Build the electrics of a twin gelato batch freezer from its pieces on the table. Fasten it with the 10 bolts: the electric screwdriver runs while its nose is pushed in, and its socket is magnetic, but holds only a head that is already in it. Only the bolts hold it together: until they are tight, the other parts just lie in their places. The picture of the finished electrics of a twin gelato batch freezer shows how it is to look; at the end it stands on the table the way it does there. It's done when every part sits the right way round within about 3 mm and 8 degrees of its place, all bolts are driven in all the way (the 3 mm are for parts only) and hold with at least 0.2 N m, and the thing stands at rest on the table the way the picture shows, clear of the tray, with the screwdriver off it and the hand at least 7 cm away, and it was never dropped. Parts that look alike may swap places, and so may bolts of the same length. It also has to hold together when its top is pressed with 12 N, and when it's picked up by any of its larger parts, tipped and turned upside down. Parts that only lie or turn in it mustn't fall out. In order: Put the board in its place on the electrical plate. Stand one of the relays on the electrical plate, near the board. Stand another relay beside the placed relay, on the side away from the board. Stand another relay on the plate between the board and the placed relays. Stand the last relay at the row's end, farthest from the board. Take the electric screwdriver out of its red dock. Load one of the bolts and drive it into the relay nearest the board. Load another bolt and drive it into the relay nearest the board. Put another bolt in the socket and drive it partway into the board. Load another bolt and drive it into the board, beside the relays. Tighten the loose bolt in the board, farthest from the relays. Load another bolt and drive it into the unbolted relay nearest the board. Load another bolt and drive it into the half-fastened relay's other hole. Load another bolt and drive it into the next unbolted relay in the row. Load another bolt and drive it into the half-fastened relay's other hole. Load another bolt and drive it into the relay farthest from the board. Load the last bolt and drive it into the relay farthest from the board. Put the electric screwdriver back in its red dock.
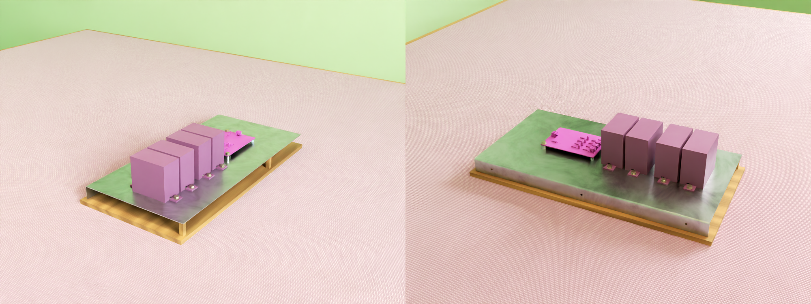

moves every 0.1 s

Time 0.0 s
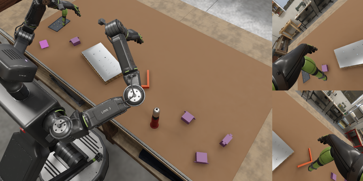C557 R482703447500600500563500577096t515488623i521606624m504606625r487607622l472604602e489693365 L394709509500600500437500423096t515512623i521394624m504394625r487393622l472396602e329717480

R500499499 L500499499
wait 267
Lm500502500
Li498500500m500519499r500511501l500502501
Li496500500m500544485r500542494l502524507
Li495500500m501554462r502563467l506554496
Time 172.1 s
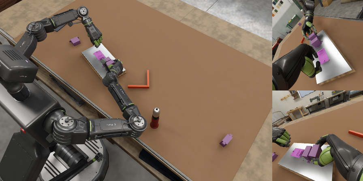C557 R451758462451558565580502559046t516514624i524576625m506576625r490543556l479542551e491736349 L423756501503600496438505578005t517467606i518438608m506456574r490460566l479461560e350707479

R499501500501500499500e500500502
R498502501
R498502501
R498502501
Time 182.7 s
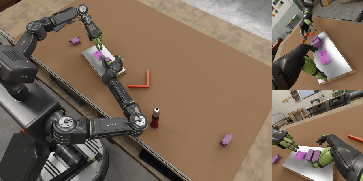C557 R452749462451557566580500559074t516502624i524591625m507592625r490541566l479539559e492732349 L423753501503600496438505578096t515512623i524395624m506394625r490460566l479461560e351706479

hold
L498497500501498501500
L496495502503495501500
L492492503504491502500
L489490504506487503500
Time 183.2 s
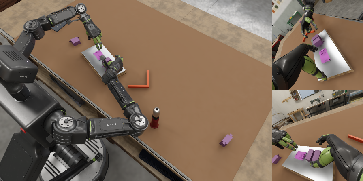C557 R452749462451557566580500559074t516502624i524591625m507592625r490541566l479539559e492732349 L422751502502600500432501573096t515512623i524395624m506394625r490460566l479461560e346704480

L487489505507485504500
L487489505507484504500t500493501i500509501m500507500
L487491505508484504500t500488501i500514501m500512500e478485500
L487494505509484504500t500487501i500506500m500512500
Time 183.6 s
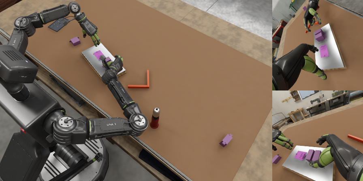C557 R451749462451557566580500559074t516502624i524591625m507592625r490541566l479539559e492732349 L416747505494599511417489555090t515507624i524404626m506401625r490460566l479461560e335699480

L487497505509484503500i500504500m500505500
L486499505509484502500t500502499i500501500m501500500
L486499506509484502500t500499500i500507500m500504500r500500498l500500499
L486498506510484502500t500485501i499511500m500512499r500500497l501500497
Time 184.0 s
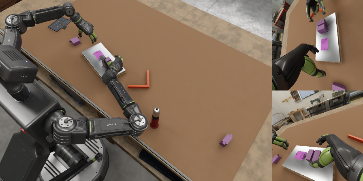C557 R451749462451557566580500559074t516502624i524591625m507592625r490541566l479539559e492732349 L410747508486597521407480531078t515500625i524409625m507407625r490460566l479461559e326694479

L487499506511484501500t501472500i499515500m500517498r500500497
L487499506511484501500t501476498m500512499r500500497l501499497e485489496
L487499506510485500500t500513498i501490500m500491501r500500502l500500502
L487499506511485500500t499522499r500500502l500500502
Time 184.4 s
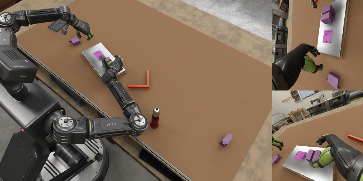C557 R452749462451557566580500559074t516502624i524591625m507592625r490541566l479539559e492732349 L404746512479592532403476505045t516479625i523419626m506419625r490460563l479461557e319690478

L487500506512485500500
L487499506512485499500r500500502l500500501
L487499506512486498500m500499500
L487500506512486498500l500500501
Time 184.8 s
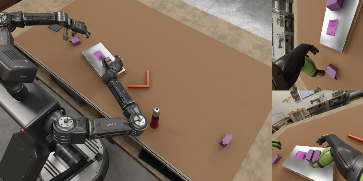C557 R451749462451557566580500559074t516502624i524591625m507592625r490541566l479539559e492732349 L398747515472586542404478480074t515498624i524408626m506409625r490460566l479461559e315689476

L487501506512486498500
L487503506513486498500e498500499
L486505506513487498500
L486506506513487497500
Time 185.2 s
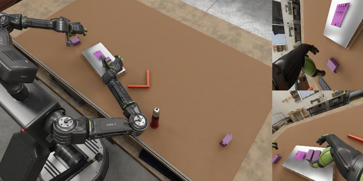C557 R451749462451557566580500559074t516502624i524591625m507592625r490541566l479539559e492732349 L392748518465579550410486460075t515498624i524408626m506409625r490460566l479461559e313690476

L487510507512488497500
L488515507511490498500
L491519506508493498500
L493521505505496499500
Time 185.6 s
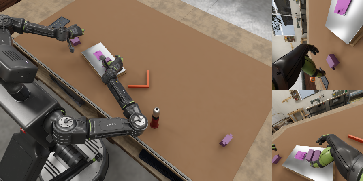C557 R451749462451557566580500559074t516502624i524591625m507592625r490541566l479539559e492732349 L386754522460572557418499443075t515498624i524408626m506409625r490460566l479461559e313694477

L495519504
L497514503
L499507501e502500501
hold
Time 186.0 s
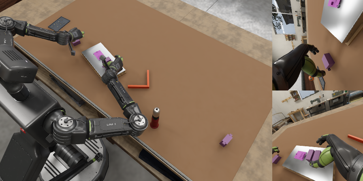C557 R451749462451557566580500559074t516502624i524591625m507592625r490541566l479539559e492732349 L385761524459571558418499442075t515498624i524408626m506409625r490460566l479461559e314697478

L500498498
hold
hold
hold
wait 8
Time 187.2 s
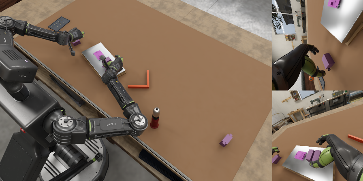C557 R451749462451557566580500559074t516502624i524591625m507592625r490541566l479539559e492732349 L385761524459571558418499442075t515498624i524408626m506409625r490460566l479461559e314697478

L500499499
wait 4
L499502500
L498506501e499508501
L498512502
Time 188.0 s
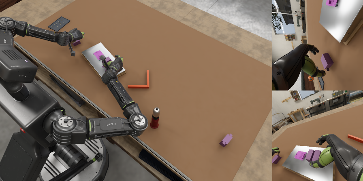C557 R452749462451557566580500559074t516502624i524591625m507592625r490541566l479539559e492732349 L385762524459571558418499442075t515498624i524408626m506409625r490460566l479461559e313698478

L498515503e500514501
L498516502
L498515501
L499510500
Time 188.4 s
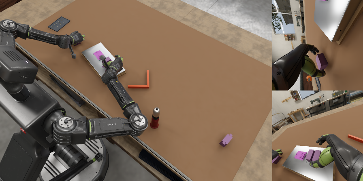C557 R451749462451557566580500559074t516502624i524591625m507592625r490541566l479539559e492732349 L384770525459571558418499442075t515498624i524408626m506409625r490460566l479461559e314703478

L500507499
L500502499
L500500499
hold
Lt500494500i500504500m500505500
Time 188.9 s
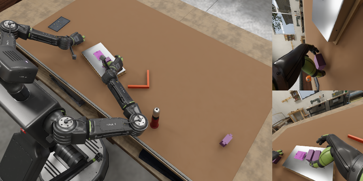C557 R451749462451557566580500559074t516502624i524591625m507592625r490541566l479539559e492732349 L384772525459571558418499442075t515498624i524408626m506409625r490460566l479461559e314704479

hold
Lt500495500i500504500m500505500
Lt500495500i500505500m500505500
Lt500495500m500505500
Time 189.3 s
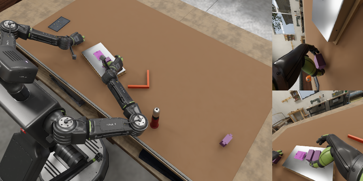C557 R451749462451557566580500559074t516502624i524591625m507592625r490541566l479539559e492732349 L384772525459571558418499442062t515492624i524414626m506415625r490460566l479461559e314704479

Lt500495500i500505500m500505500
Lt500496500i500505500m500505500
Lt500496500i500505500m500505500
Lt500496500i500505500m500505500
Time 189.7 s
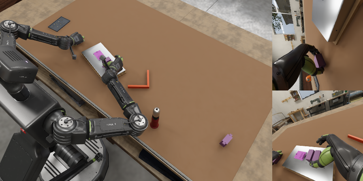C557 R451749462451557566580500559074t516502624i524591625m507592625r490541566l479539559e492732349 L384772525459571558418499442052t515487624i524419626m506421625r490460566l479461559e314704479

Lt500496500i500505500m500500499
Lt500499500i500501500m500501500
Lt500494499i500502499m500503499r500500499l500500499
Lt501489499i499504499m500506499r500500497l500500497
Lt501487498i499506499m500507498
Lm500507499r500500497l501500497
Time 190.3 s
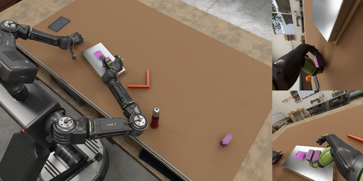C557 R451749462451557566580500559074t516502624i524591625m507592625r490541566l479539559e492732349 L384772525459571558418499442047t515485624i524422625m506422625r490460564l479461557e314704479

Lt501487499i500507500m500508499r500500497
Lr500500497l500500498
Lr500500497l500500498
Lt500487498r500500497l500500498
Ll500499498
Lr500499498
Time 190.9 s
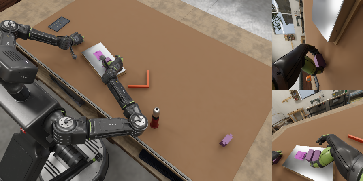C557 R451749462451557566580500559074t516502624i524591625m507592625r490541566l479539559e492732349 L384772525459571558418499442047t515485624i524423626m507423626r491460558l479460552e314704479

Ll500499499
Lt501487498r499499498l500499499
Lr499499499
L500498499l500499499
L500496499r500498499
L500492499
L500487498m499507498
